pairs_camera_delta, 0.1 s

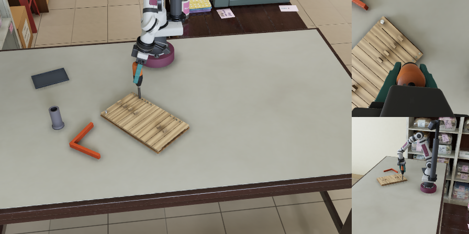R -155 -160 1656, -27 70 66, 5 -68 73, 37. Camera 1130, -1 -74 -67

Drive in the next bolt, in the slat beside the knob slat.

position x=+0 y=+1 z=+1 rotation rx=+0.0 ry=+0.1 rz=+0.1 grip=-10
